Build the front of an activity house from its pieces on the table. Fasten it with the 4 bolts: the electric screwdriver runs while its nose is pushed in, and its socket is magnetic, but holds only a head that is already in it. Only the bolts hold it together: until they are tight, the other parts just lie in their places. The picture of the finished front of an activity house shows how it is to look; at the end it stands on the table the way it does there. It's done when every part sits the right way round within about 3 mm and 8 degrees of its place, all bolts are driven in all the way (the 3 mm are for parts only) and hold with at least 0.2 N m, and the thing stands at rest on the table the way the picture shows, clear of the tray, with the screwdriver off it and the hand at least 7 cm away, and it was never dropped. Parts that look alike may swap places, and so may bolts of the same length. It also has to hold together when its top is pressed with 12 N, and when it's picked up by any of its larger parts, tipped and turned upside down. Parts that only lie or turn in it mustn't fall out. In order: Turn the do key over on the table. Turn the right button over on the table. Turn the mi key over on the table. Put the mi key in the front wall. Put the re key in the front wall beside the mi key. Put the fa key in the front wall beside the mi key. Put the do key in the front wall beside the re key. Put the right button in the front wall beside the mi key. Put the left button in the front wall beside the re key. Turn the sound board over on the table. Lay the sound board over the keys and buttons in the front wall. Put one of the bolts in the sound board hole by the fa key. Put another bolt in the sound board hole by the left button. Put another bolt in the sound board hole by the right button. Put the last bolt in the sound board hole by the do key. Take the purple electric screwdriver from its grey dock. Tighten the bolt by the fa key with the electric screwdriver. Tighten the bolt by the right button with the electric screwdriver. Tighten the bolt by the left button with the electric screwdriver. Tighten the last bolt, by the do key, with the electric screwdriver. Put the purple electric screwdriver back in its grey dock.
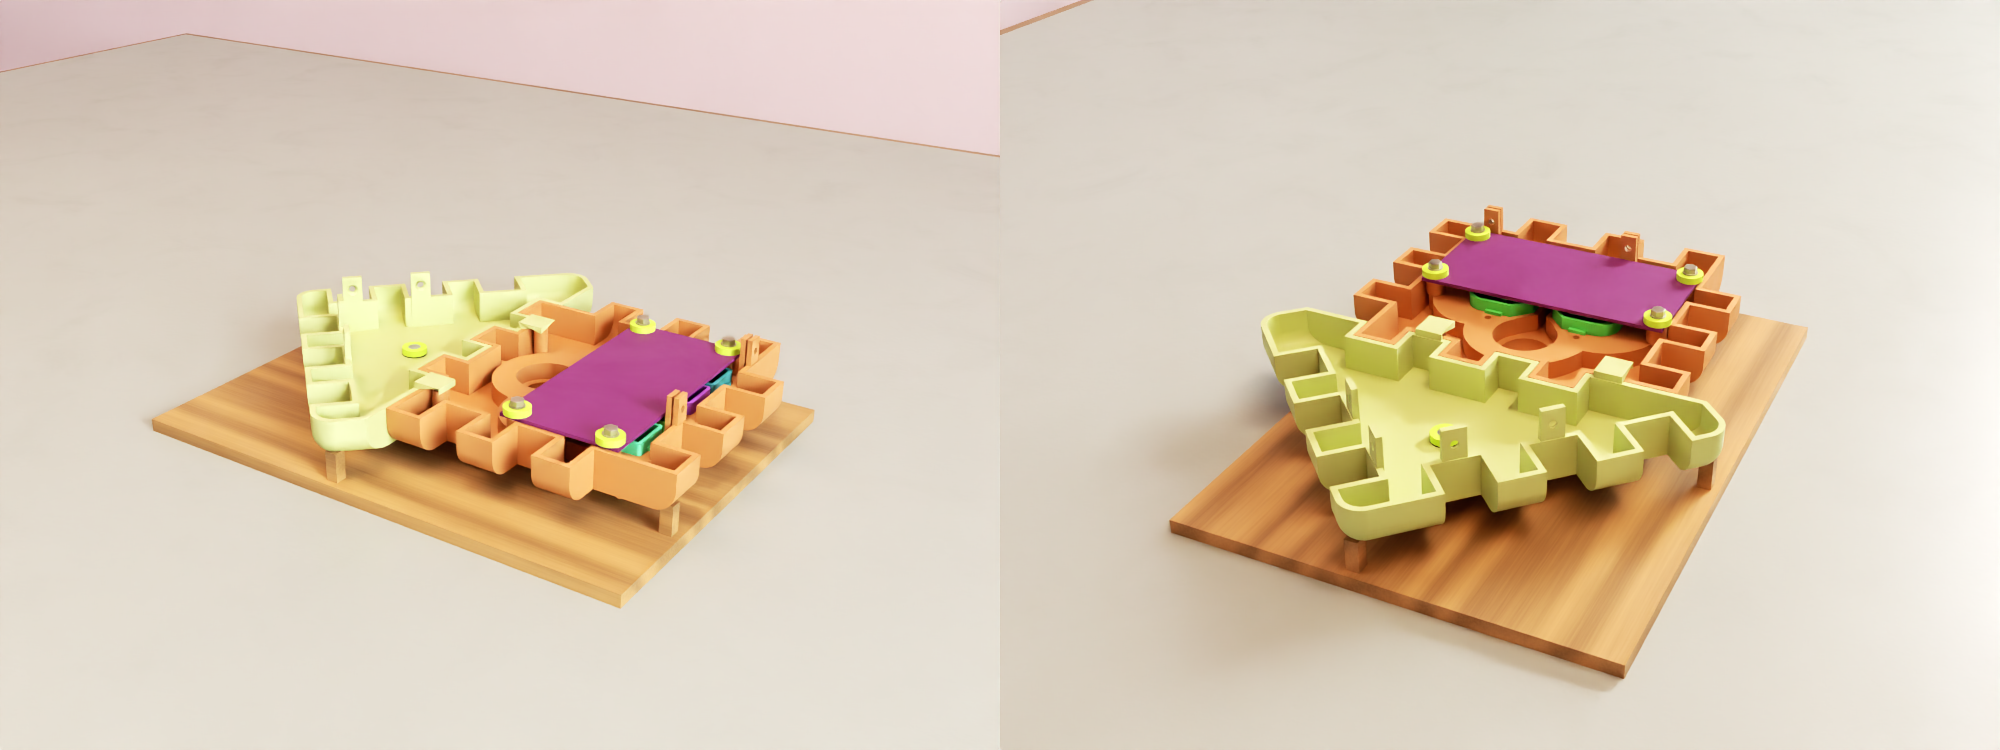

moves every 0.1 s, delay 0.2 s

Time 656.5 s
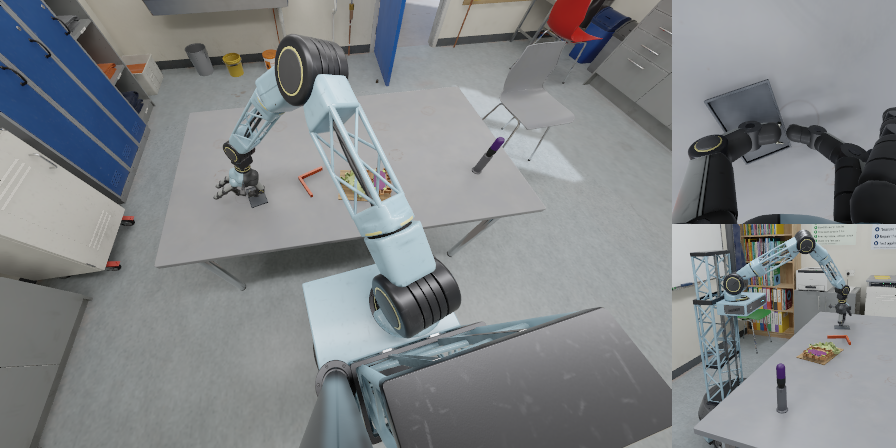C561 R397714404478597497403477492005t500484658i530624657m500513660r470625657e487565371

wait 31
R500500501501498500500
R500500502502495499500
R501499503502490499500
R501499505503485499500
R501499507505479499500
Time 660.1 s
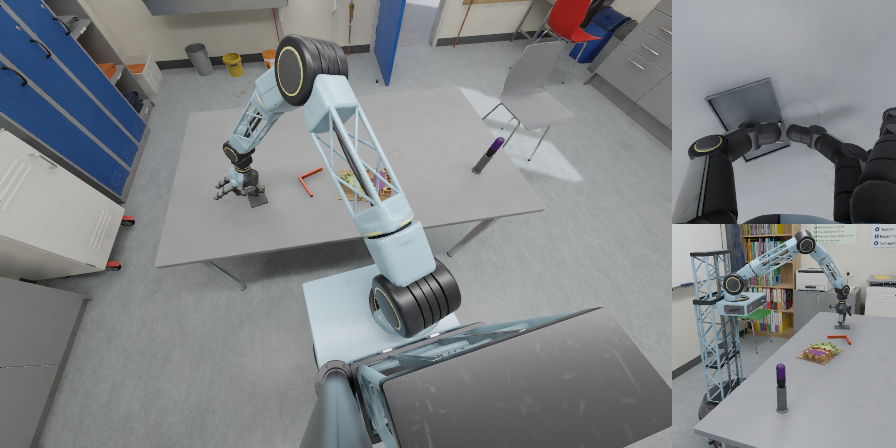C561 R397714405479598498403478486005t500484658i530624657m500513660r470625657e487566371

R499500506506474498500
R500500506506471498500
R500500506506471498500
R500499507506472498500
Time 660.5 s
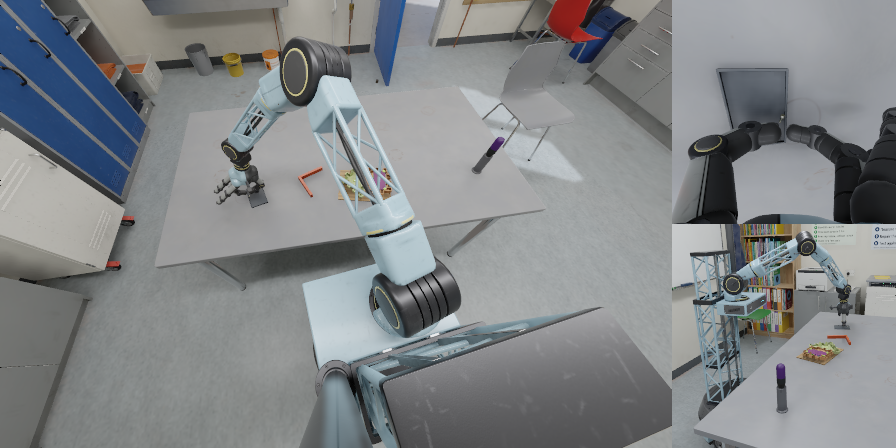C561 R397714408482598498414483453005t500484658i530624657m500513660r470625657e489569374

R499500506506472497500
R500500507505475498500
R500499506504479498500
R501499503503486499500
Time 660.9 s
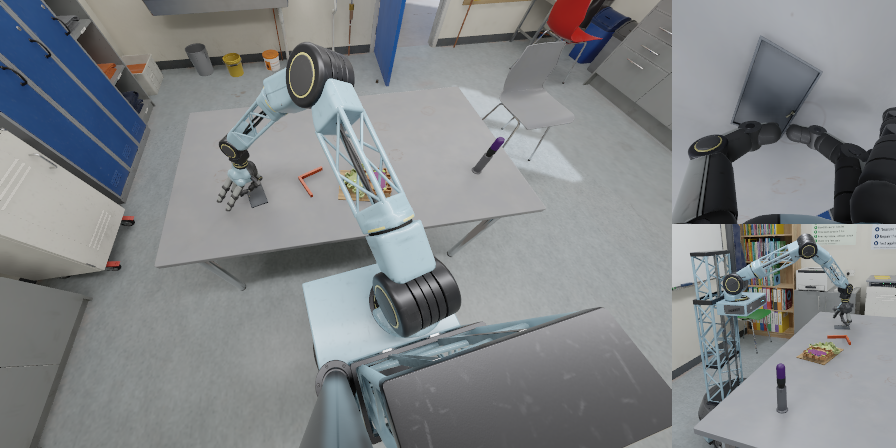C561 R397714410485599500442491419005t500484658i530624657m500513660r470625657e491573377

R500501501501492499500
R500501501
R500500501500499500500
hold
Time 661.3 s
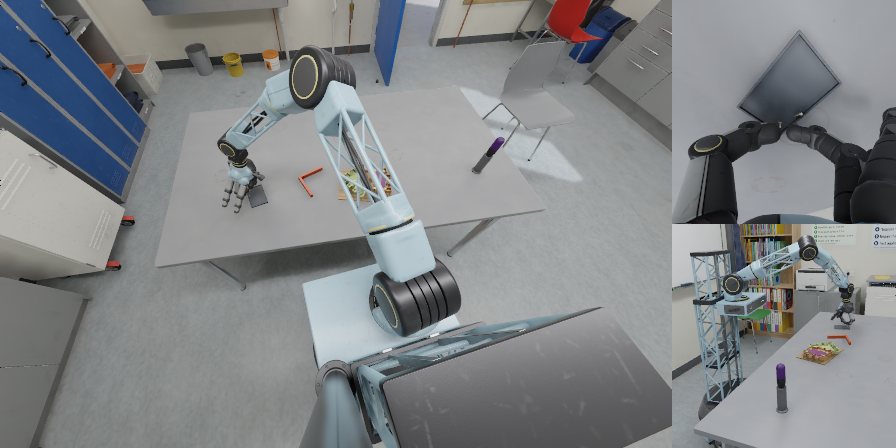C561 R397714412487599500458495409005t500484658i530624657m500513660r470625657e491575378

hold
hold
hold
hold
hold
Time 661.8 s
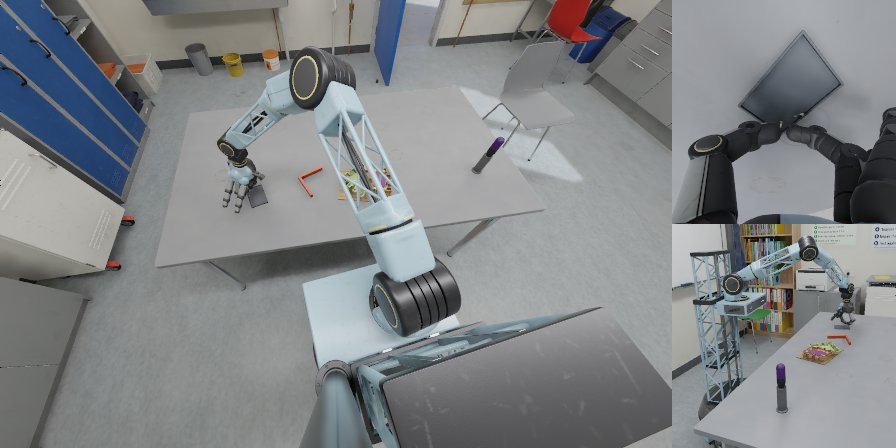C561 R397714412487599500458495409005t500484658i530624657m500513660r470625657e492575378

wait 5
R501503500500501500500
R501507500500502500500
R501508501
R501506501
R501503500
hold
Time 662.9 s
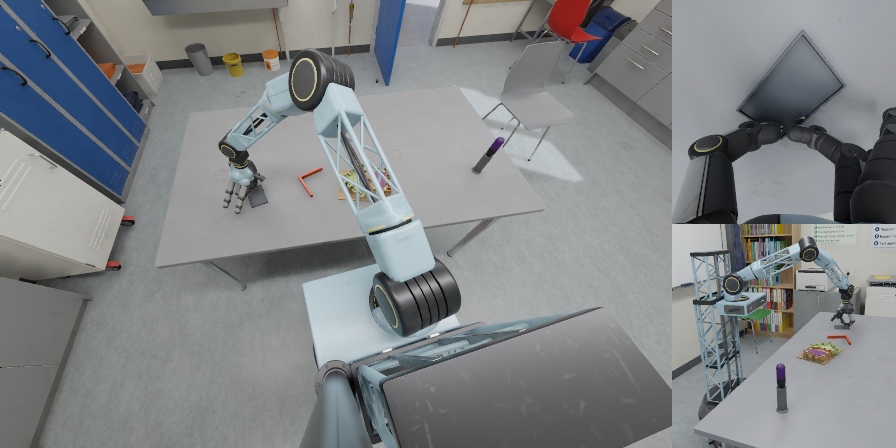C561 R398717412487599500457495410005t500484658i530624657m500513660r470625657e491576379

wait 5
R500500500
R500501501
hold
R500502500
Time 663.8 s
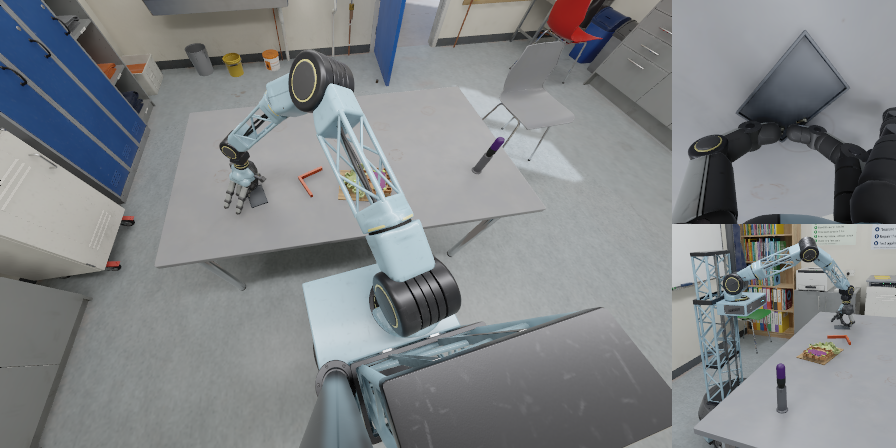C561 R398717412487599500457495410005t500484658i530624657m500513660r470625657e491576379

R500502499
hold
hold
R500500500
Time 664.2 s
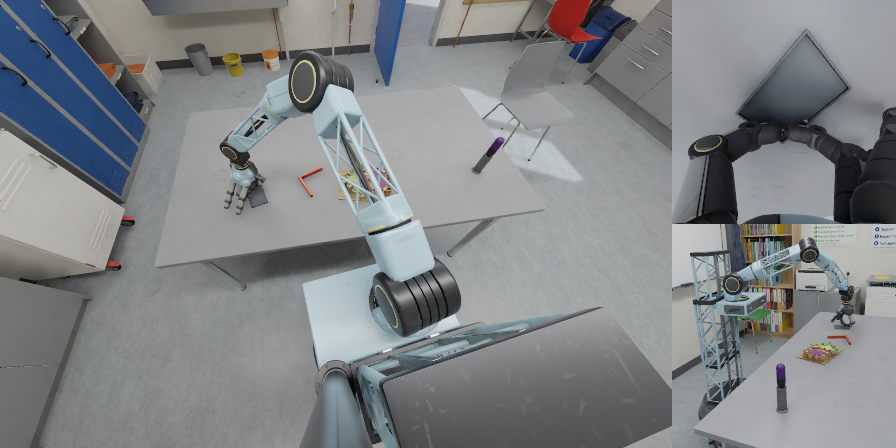C561 R398718412487599500457495410005t500484658i530624657m500513660r470625657e491577379

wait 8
Rt500504500m500497500
Rt500505500m500495500
Rt500505500
Rt500504500m500495500
Rt500500499i500499501m500498498r500498501
R501499499t500502499i500494505m500496498r500494505
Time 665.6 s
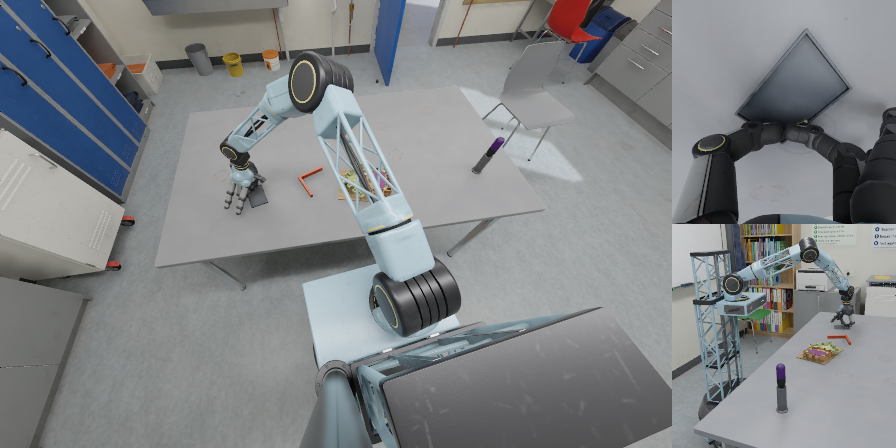C561 R398718412487599500457495410000t500488658i530624657m500510660r470625657e490577379

R503499498i500493506r500493506
R507499498i500492506r500493506
R508499498i500492506r500492506
R507499498t500502499i500492506r500492505
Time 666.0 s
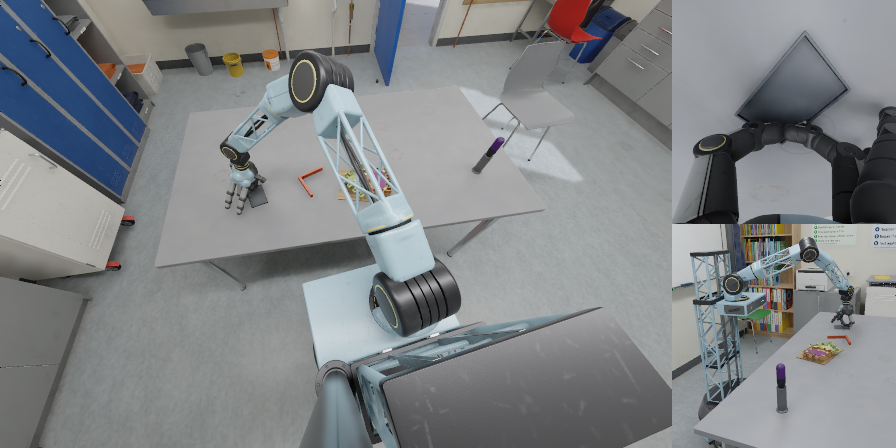C561 R398718412487599500457495410000t500489658i530619662m500508660r470619661e491576379

R505500498i500496503r500496503
Rt500499499i500503498m500500499r500503498
Rt500497500i500511492m500504500r500510493
Rt500496500i500513490m500505500r500512491
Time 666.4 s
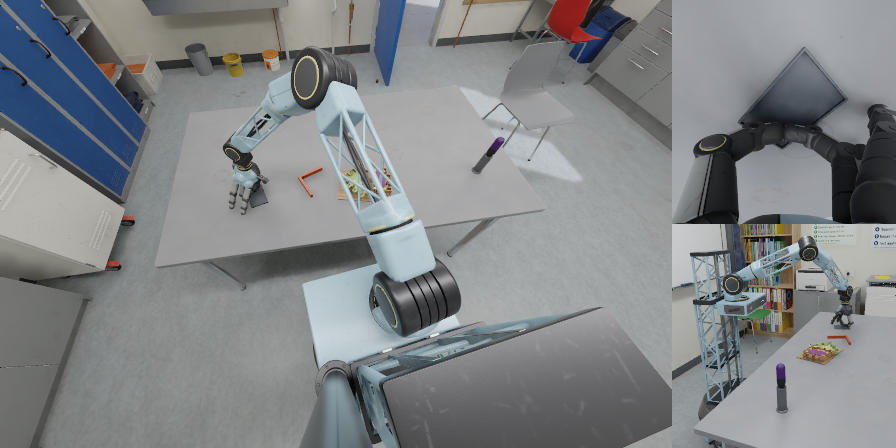C561 R401718411487599500457495410000t500489658i530612667m500508660r470612667e493575379

hold
hold
hold
hold
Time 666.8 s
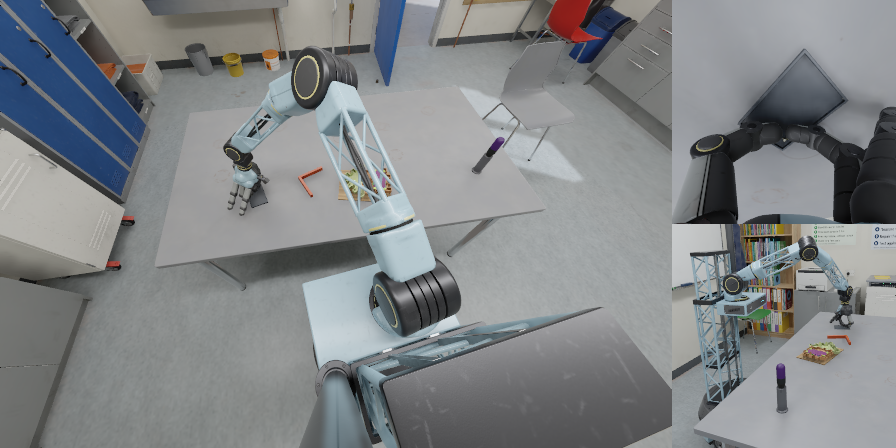C561 R401718411487599500457495410005t500485658i530624657m500513660r470623658e493575379

R500497500
R498493501
R497488502
R497484502
R497483502
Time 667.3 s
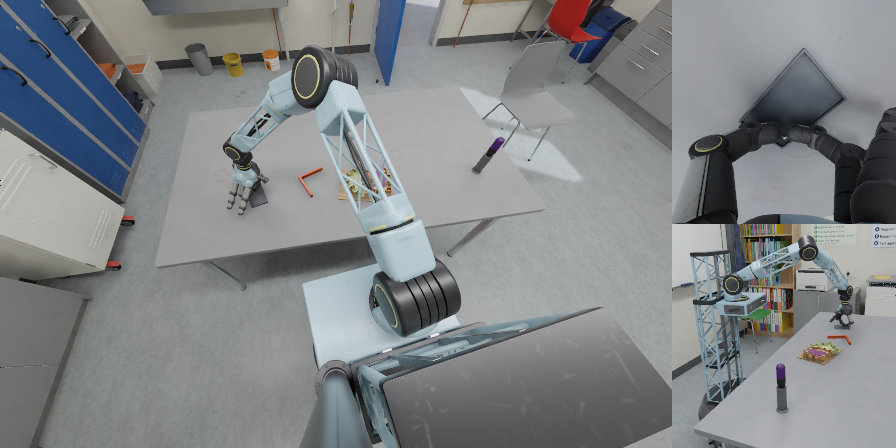C561 R400716411487599500457495410005t500485658i530625657m500513660r470623658e493573378

R497485502
R497491501
R499496500
hold
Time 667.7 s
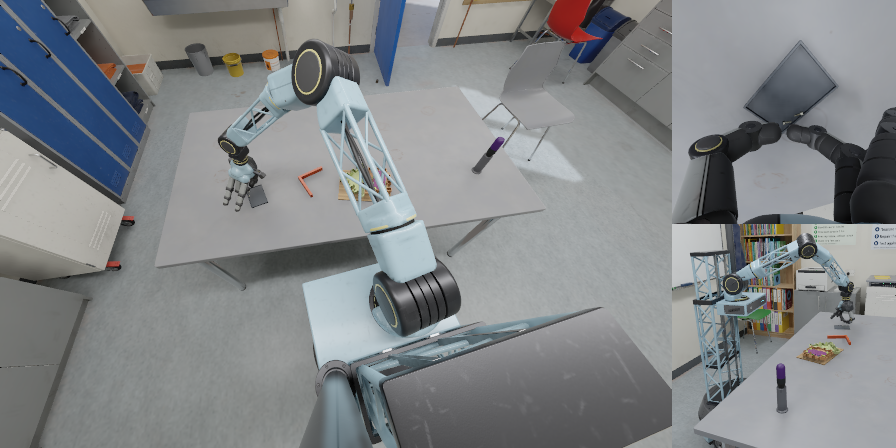C561 R399710412487599500457495410005t500485658i530625657m500513660r470623658e494571377

R500500500
hold
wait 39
R500500500500502500500
R500500500500504500500e501500500
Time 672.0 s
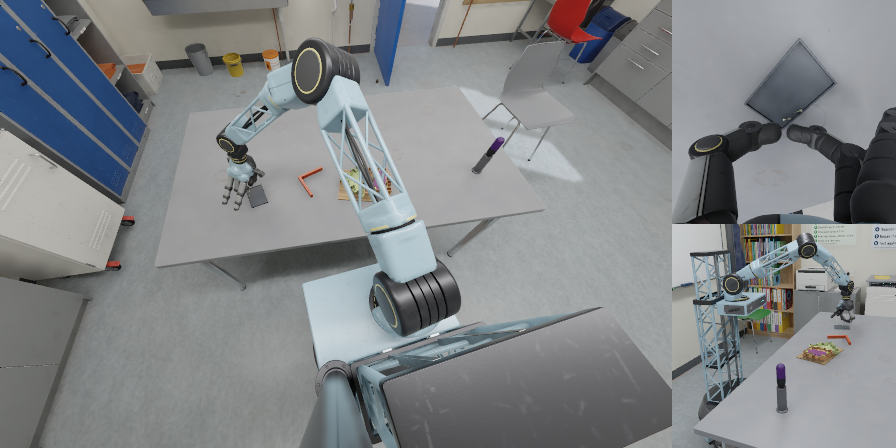C561 R399709412487599500457495410005t500485658i530625657m500513660r470623658e494571377

R499500500499509501500
R499501501498516501500
R499502500498522501500
R499503500498528501500
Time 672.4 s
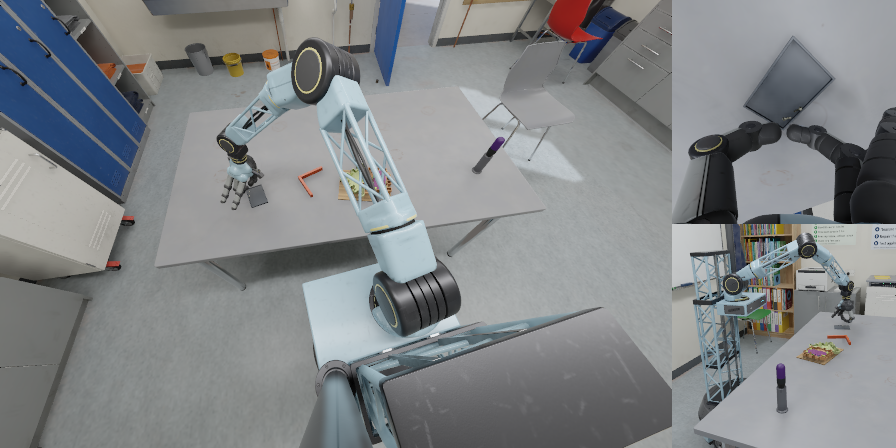C561 R398709412486599501444493417005t500485658i530625657m500513660r470623658e493570376

R498503500497532502500
R498503501496533502500
R498504500496532502500
R498504500496532502500
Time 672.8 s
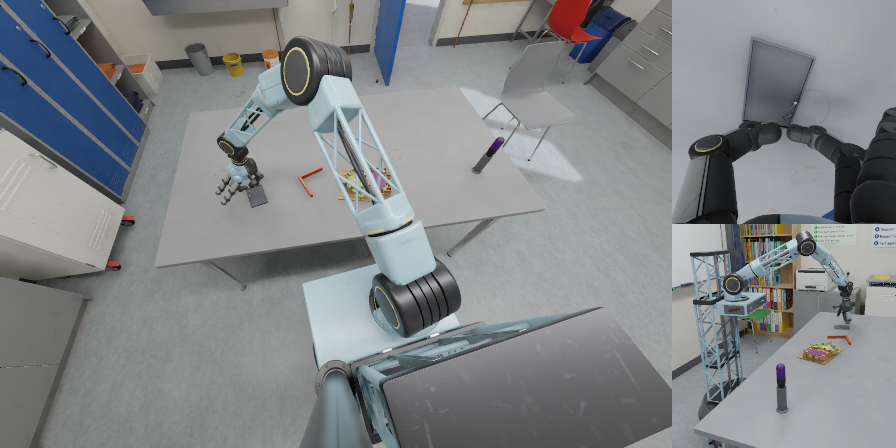C561 R398711412485599503413488451005t500485658i530625657m500513660r470623658e487567372

R498504499496532502500
R498503500496532502500
R498503500497530503500
R499503500497526502500
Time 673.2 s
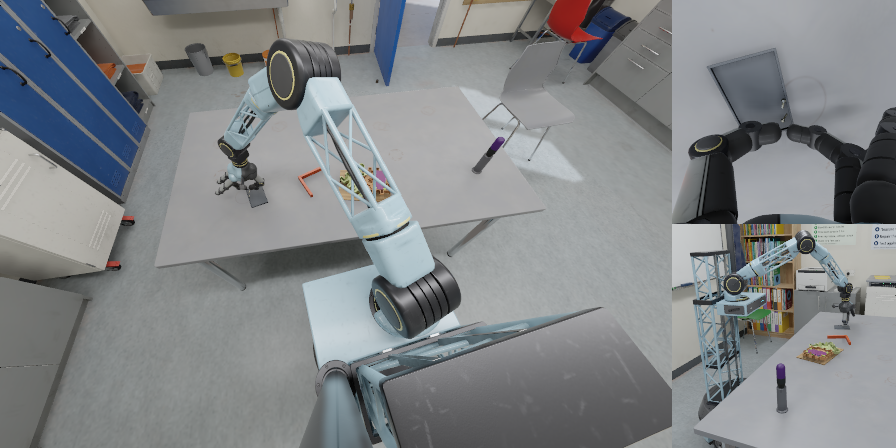C561 R397713413484599504401484499005t500485658i530625657m500513660r470623658e481565367

R500502500497520502500
R499501500498512501500
R500500500500506500500
R500500500500502500500
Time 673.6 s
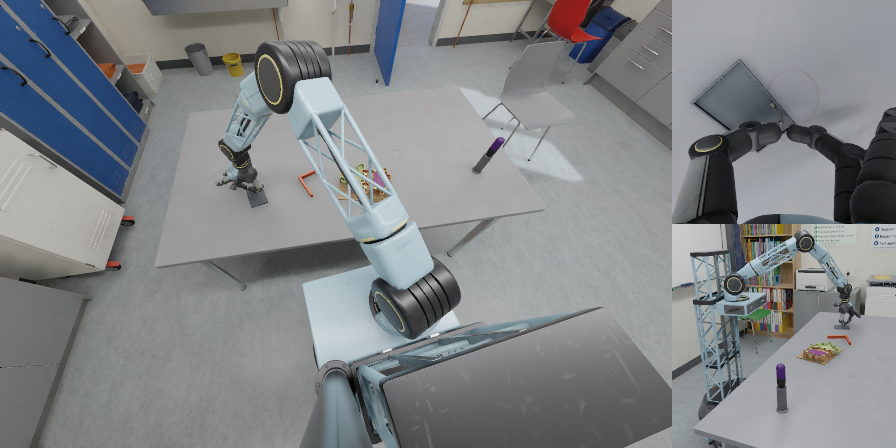C561 R396714413482598506407481530005t500485658i530625657m500513660r470623658e478564364

hold
hold
hold
hold
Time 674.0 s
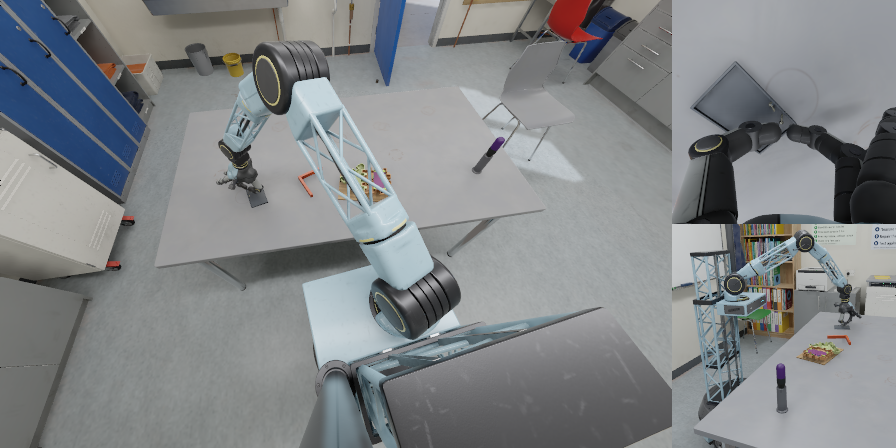C561 R396714413482598506407481532005t500485658i530625657m500513660r470623658e477564364

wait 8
R500503500500501500500
R499507499500502500500
R499508499500502500500
R500506500
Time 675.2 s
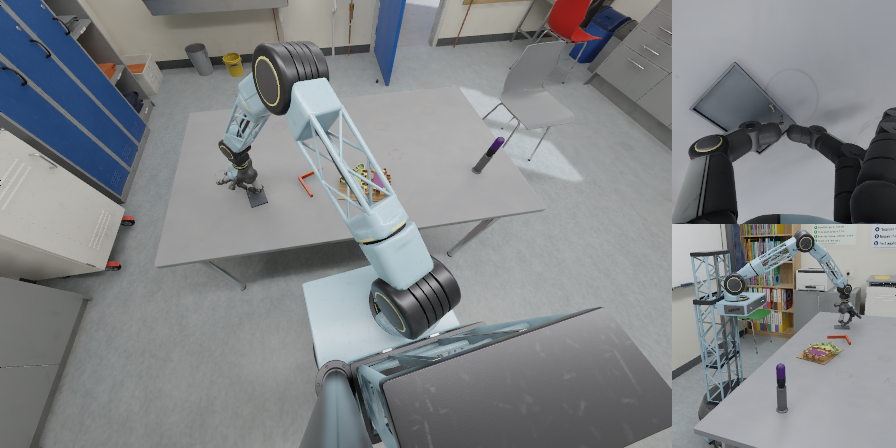C561 R396715413482598506408481533005t500485658i530625657m500513660r470623658e476565364

R501503500
hold
hold
hold
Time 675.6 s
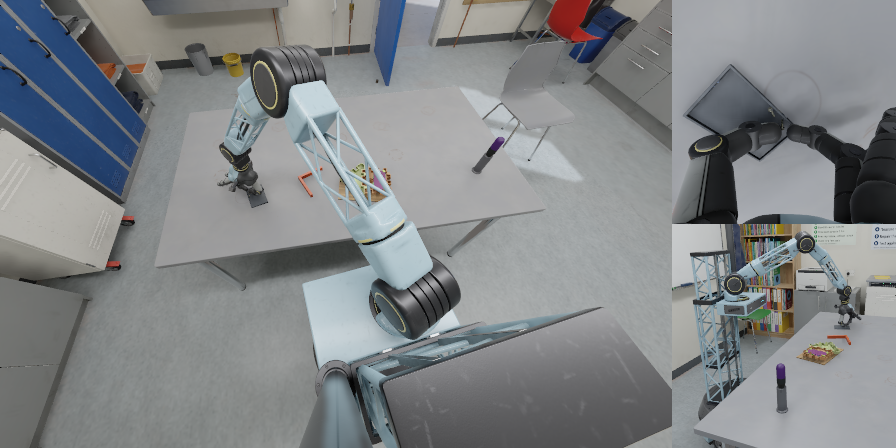C561 R396717412483598506408481534005t500485658i530625657m500513660r470623658e476566364

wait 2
R500500500
R500501500
R500502500
R500502501
R500502501
hold
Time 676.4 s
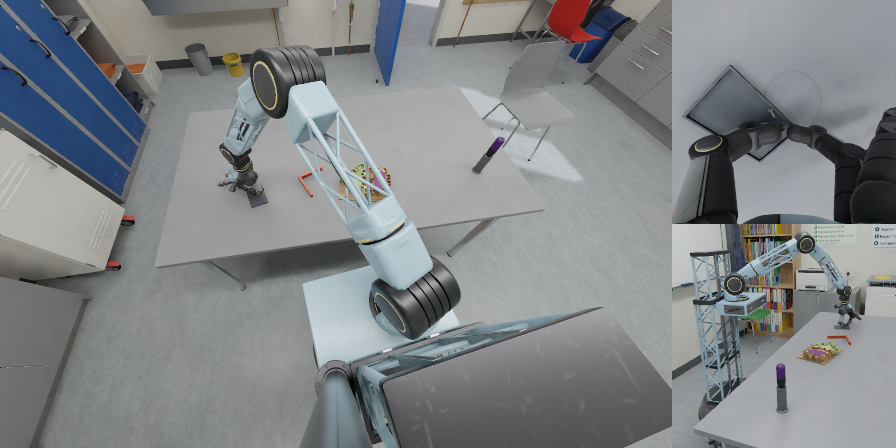C561 R396718412483598506408481534005t500485658i530625657m500513660r470623658e475566364

hold
hold
Rt500499501
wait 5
Rt500499501
hold
hold
Rt500503500m500497500
Rt500505500m500495500
hold
Rt500504500m500495500
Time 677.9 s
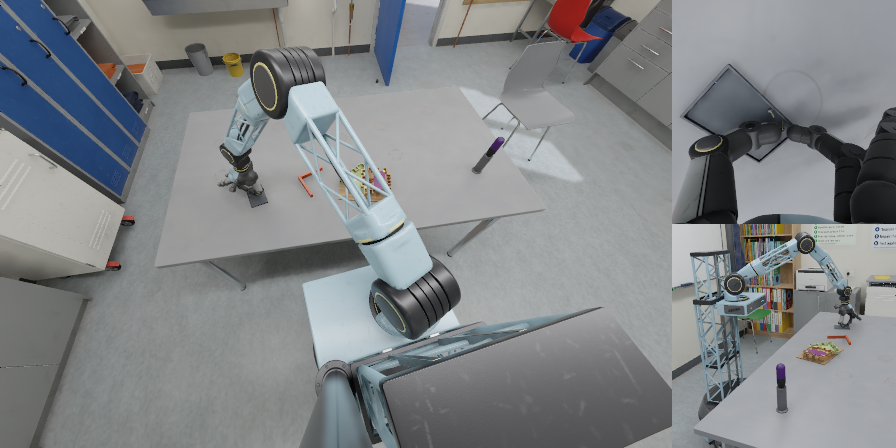C561 R396718413483598506408482534004t500486658i530625657m500512660r470623658e475567364

Rt500500499m500498499r500501499
Rt500501498i500497503m500496497r500498502
R501500500500501500500i500494505r500496504
R502499500500503500500t500503499i500493506m500496498r500495504
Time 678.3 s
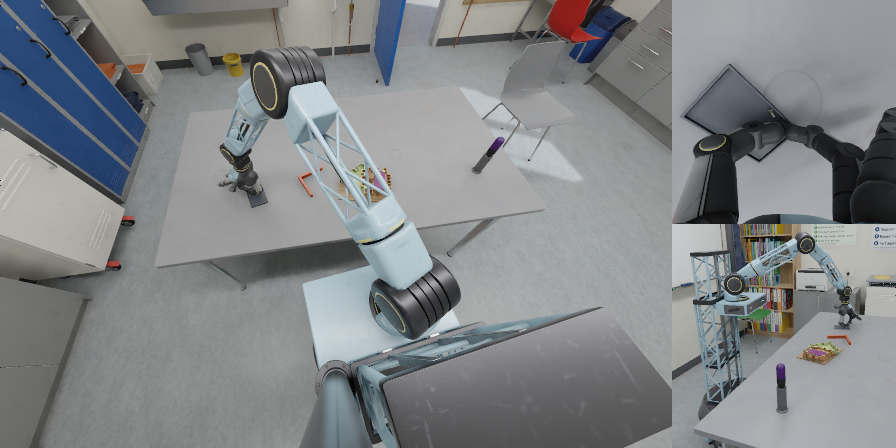C561 R396718413483598506408481534000t500488658i530625657m500510661r470623659e475567364

R503499500500507500500t500503499i500494505r500495504
R504499500500513500500i500494505r500496503
R505499499500516500500r500495504
R505499500501518500500i500498501
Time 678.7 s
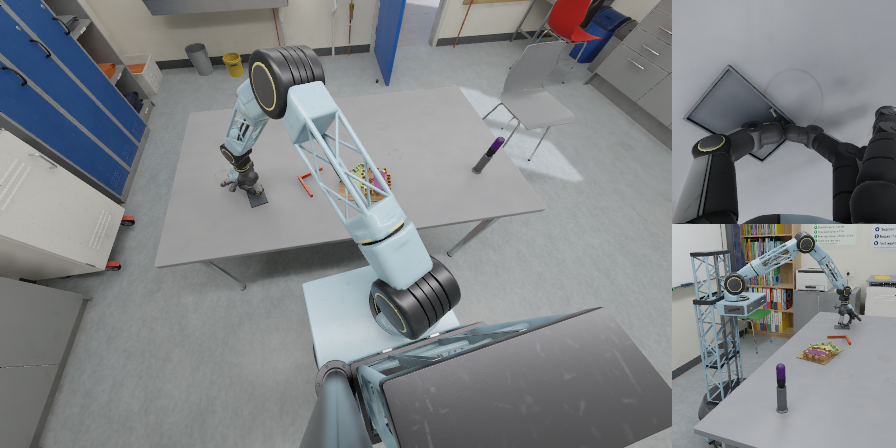C561 R397718413483598507411482542000t500487658i530618663m500510660r470617663e474565362

R506499501501518500500
R506499500500518500500r500499500
R506500500500516500500r500501499
R504500500500513500500r500500499
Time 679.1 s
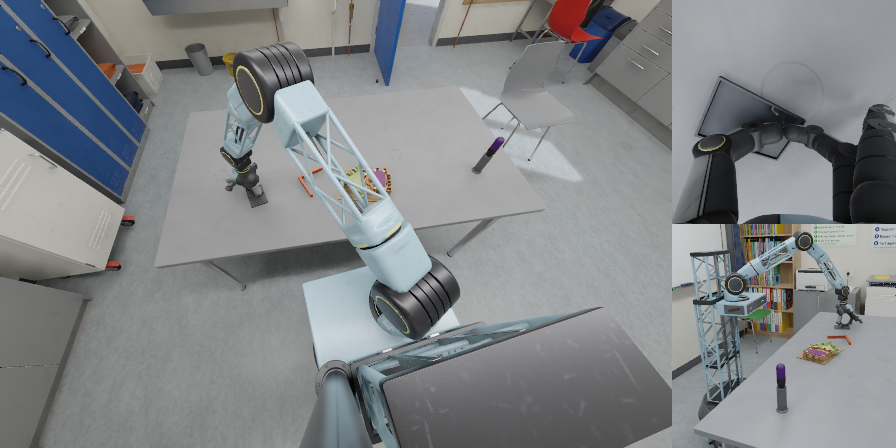C561 R399717413485598512425481564000t500488658i530611668m500510660r470613667e469562356

R502500500500509500500t500501499i500504498m500498499r500500501
Rt500501500i500501499m500499500
Rt500499500m500501500
R501500500i500498502
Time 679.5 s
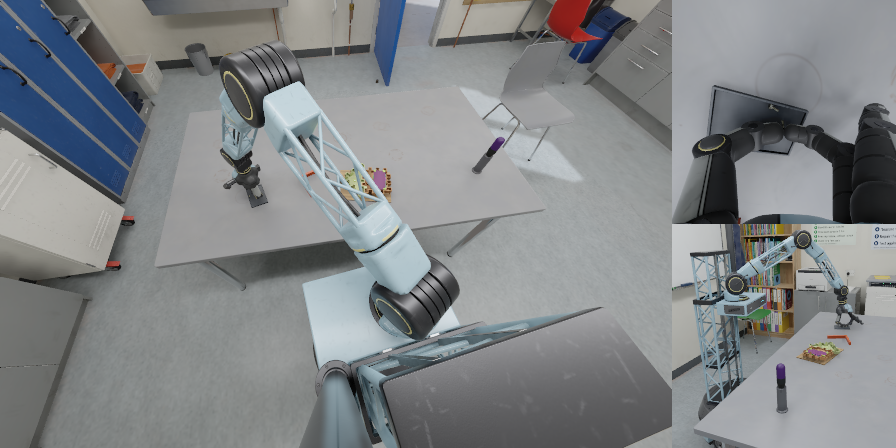C561 R401717413487598514438481576000t500487658i530611668m500510660r470613666e466562353

Rt500498500i500497503m500502500
Rt500497500i500501500m500503500r500503498
Ri500509493r500507494
Ri500512490r500509493
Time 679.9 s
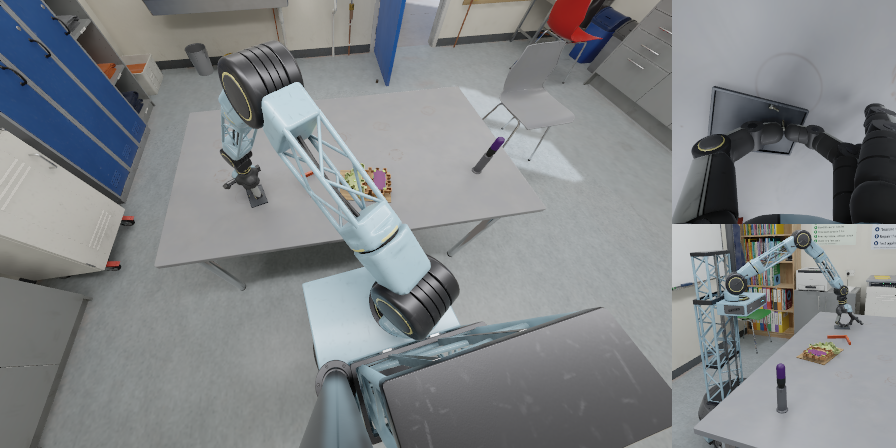C561 R401717413488598514438481576002t500486658i530609669m500511660r470612667e466561353

Ri500512490r500508493
Ri500508493r500506495
R501498500i500505496
R502494501r500504496
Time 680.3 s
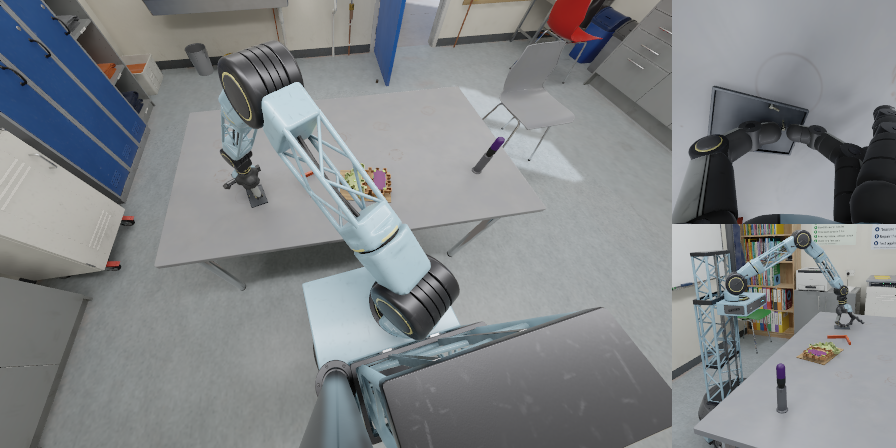C561 R401717413488598514438481576006t500484658i530620660m500513660r470622660e466561353

R503489502i500502499
R504484504
R504482504r500504496
R503485503
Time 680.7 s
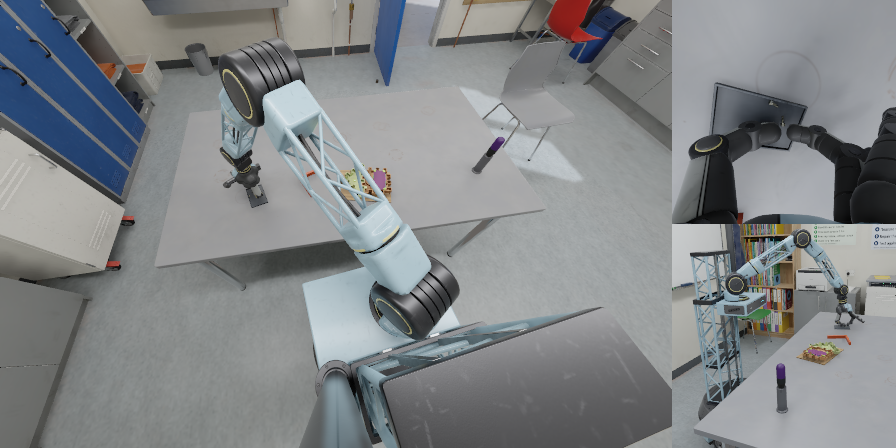C561 R402714414488598514437481576006t500484658i530625657m500513660r470622660e468559352

R502491502i500502498
hold
hold
hold
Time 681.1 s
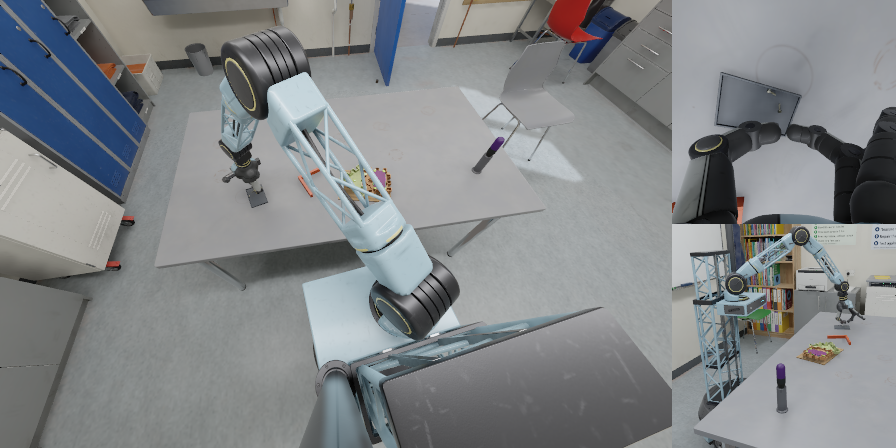C561 R403709415488598514438481576006t500484658i530623659m500513660r470621660e470556352

hold
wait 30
R500500499499502500500
R500501499498503502500
R500503500497506504500
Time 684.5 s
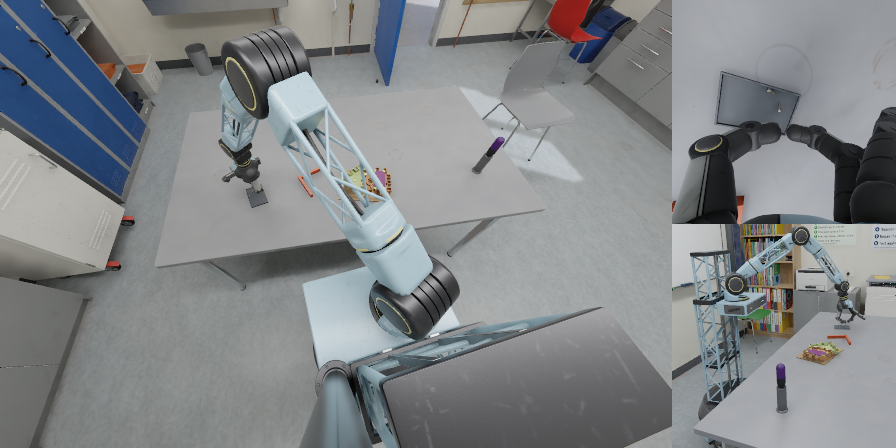C561 R403709415488598514438482577006t500484658i530623659m500513660r470621660e470556352

R501505500494510506500
R499508499491513508500
R499509499490515509500
R499509499490514508500
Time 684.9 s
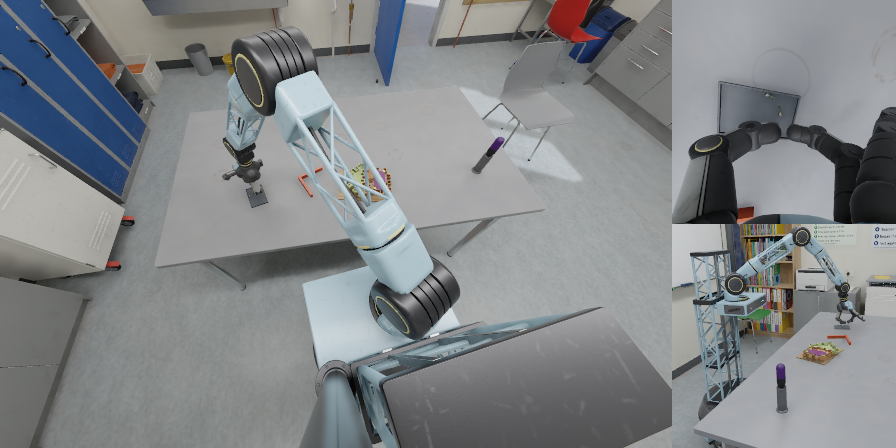C561 R403711414481598508451484586006t500484658i530623659m500513660r470621660e475558358

R498508498491512507500
R498506499494508506500
R500503499496505504500
R501501499
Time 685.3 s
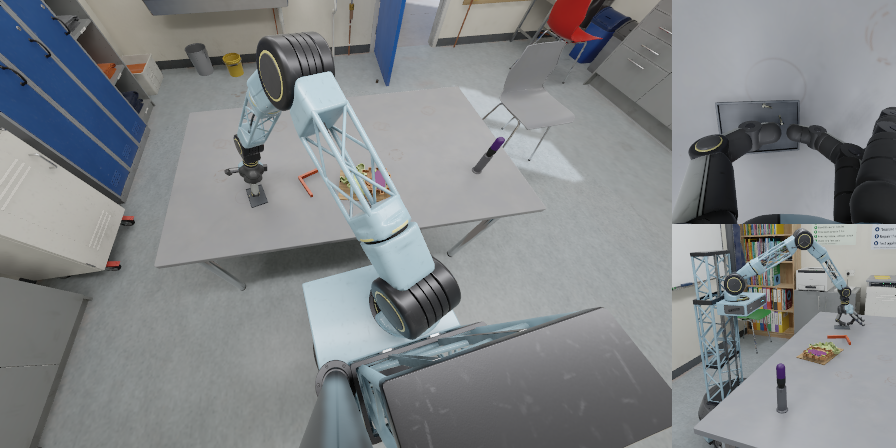C561 R402715414472596500469491594006t500484658i530623659m500513660r470621660e481562365

hold
hold
hold
R500500500
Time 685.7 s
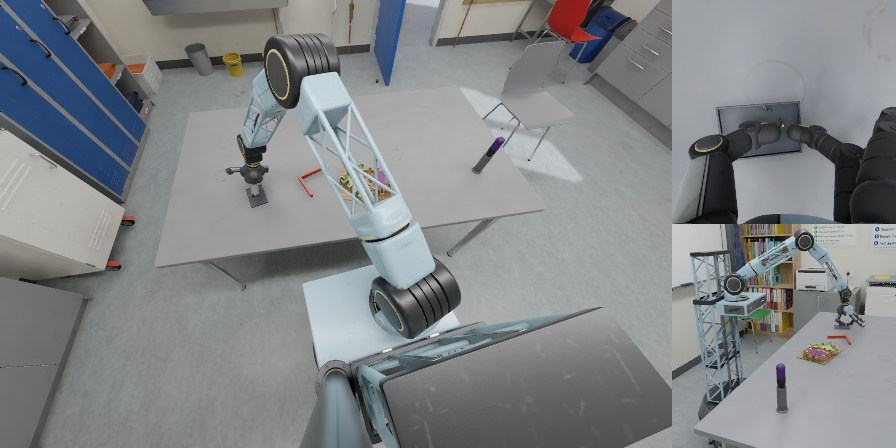C561 R402715413471596499471492595006t500484658i530623659m500513660r470621660e483562366

hold
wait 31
R500502500499503500500
R499504500497507501500
R499506499497507501500
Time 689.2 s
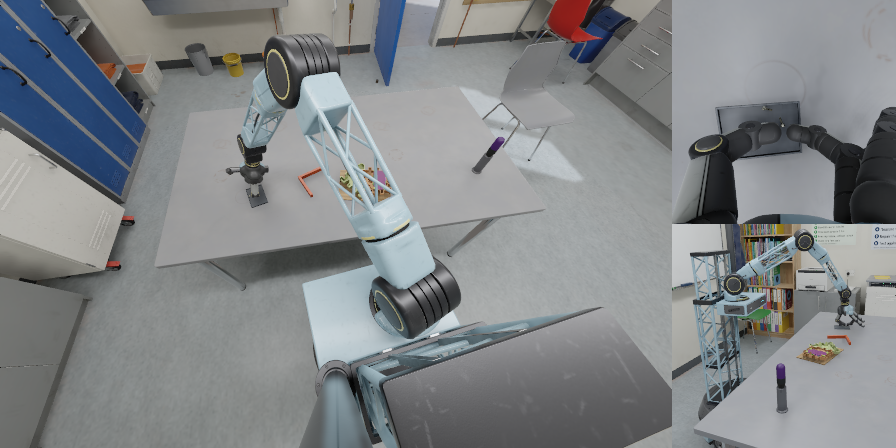C561 R401715413471596499472492596006t500484658i530623659m500513660r470621660e482563366

R500505499
R500503499
R500501500
hold
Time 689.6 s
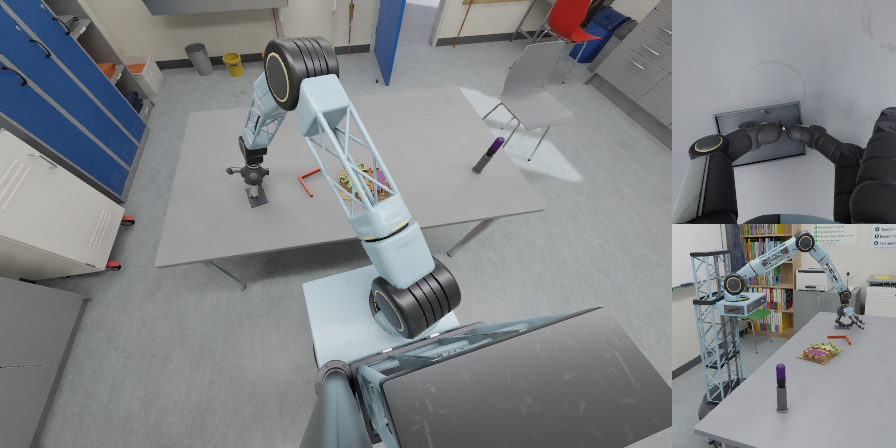C561 R401717413470595498478495597006t500484658i530623659m500513660r470621660e482564367

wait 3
R500500500
R500501500
R500502500
R500502500
R500502500
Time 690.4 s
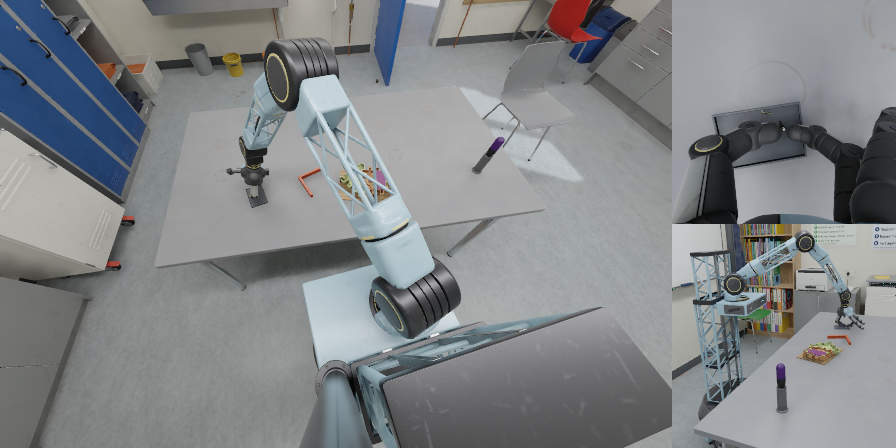C561 R401718413470595498478495597006t500484658i530623659m500513660r470621660e482564367

R500503501
R500500500
hold
R500500500
hold
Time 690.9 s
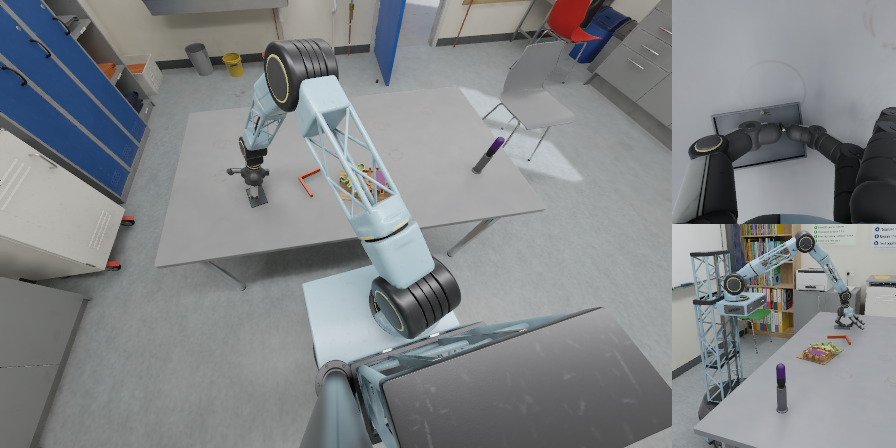C561 R401718413470595498478495597006t500484658i530623659m500513660r470621660e482565367

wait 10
R500499501
R500497501
hold
R500498500
hold
R500499501
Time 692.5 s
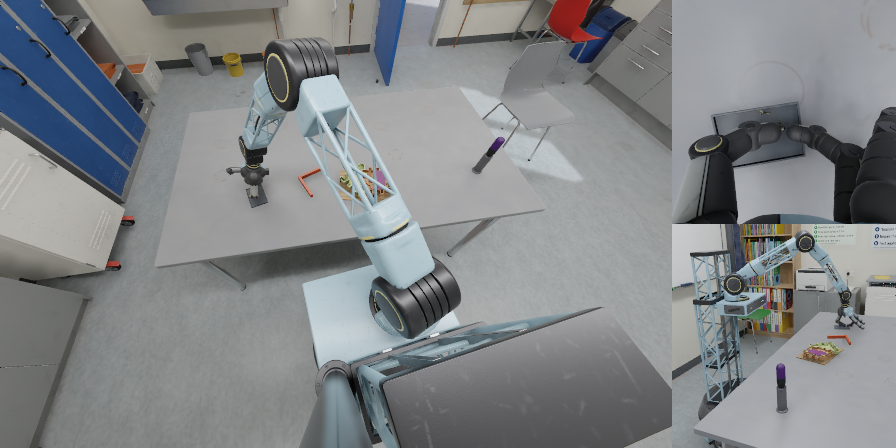C561 R401717414470595498478495597006t500484658i530623659m500513660r470621660e482564367

hold
hold
hold
hold
hold
hold
hold
hold
hold
hold
hold
hold
R500499500
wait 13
R500500499
R500501499
hold
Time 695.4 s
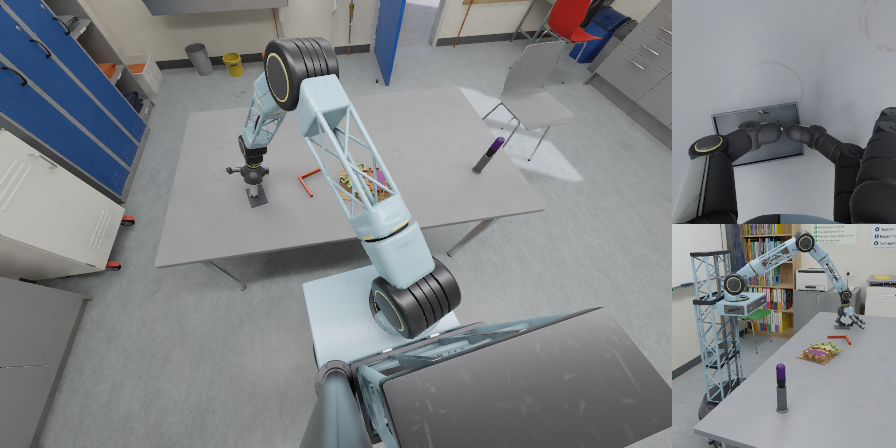C561 R401717414470595498478495597006t500484658i530623659m500513660r470621660e482564367

hold
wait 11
R500501500
R500502500
R500503500
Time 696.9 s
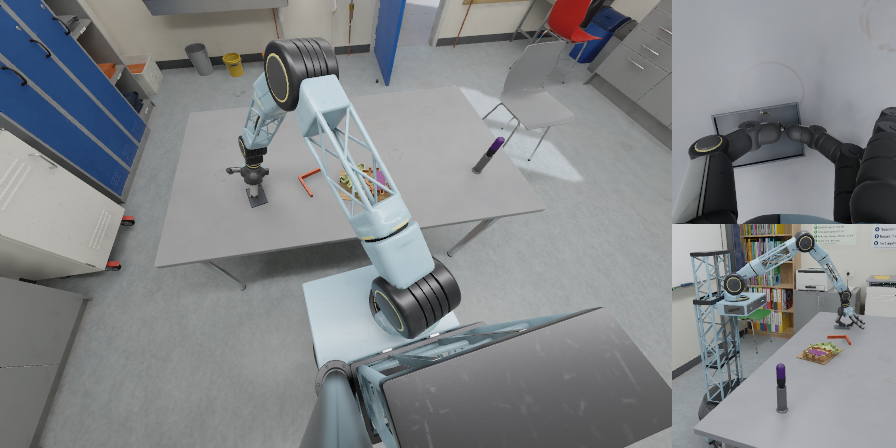C561 R401717414470595498478495597006t500484658i530623659m500513660r470621660e482564367

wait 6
Rt500502500i500502498m500498500r500503497
Rt500505500m500495500
Rm500495500
Rt500504500m500495500
